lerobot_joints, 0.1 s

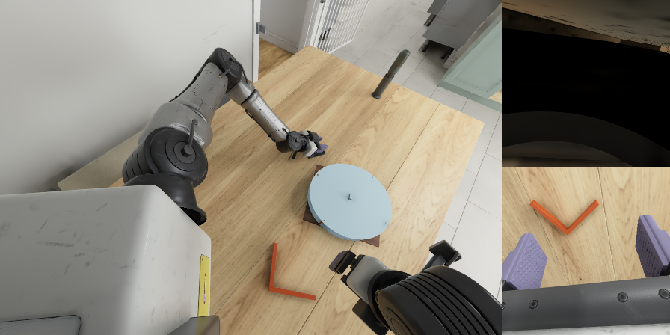R joints 85 14 -77 122 83 -99 67, 363 38 274, 13 11 -98, 64 -77 0, 94. L joints 43 78 -87 102 -27 -40 -59, 489 523 25, 87 21 -44, -23 97 0, 34. Torso joints 540. Base. Camera 165 66 673, 4 49 -87, 100 -8 0
{"right_j1.pos": 84.8, "right_j2.pos": 13.5, "right_j3.pos": -77.0, "right_j4.pos": 122.4, "right_j5.pos": 82.5, "right_j6.pos": -98.7, "right_j7.pos": 66.7, "right_grip.pos": 100, "left_j1.pos": 42.8, "left_j2.pos": 77.5, "left_j3.pos": -87.1, "left_j4.pos": 102.1, "left_j5.pos": -27.4, "left_j6.pos": -40.4, "left_j7.pos": -59.1, "left_grip.pos": 36, "t1.pos": 540.4, "forward.pos": 0.0, "left.pos": 0.0, "turn_left.pos": 0.0}

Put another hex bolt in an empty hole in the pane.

{"right_j1.pos": 84.8, "right_j2.pos": 13.6, "right_j3.pos": -77.0, "right_j4.pos": 122.4, "right_j5.pos": 82.5, "right_j6.pos": -98.7, "right_j7.pos": 66.8, "right_grip.pos": 100, "left_j1.pos": 42.8, "left_j2.pos": 77.5, "left_j3.pos": -87.1, "left_j4.pos": 102.2, "left_j5.pos": -27.2, "left_j6.pos": -40.4, "left_j7.pos": -59.3, "left_grip.pos": 36, "t1.pos": 540.3, "forward.pos": 0.0, "left.pos": -0.1, "turn_left.pos": 0.0}
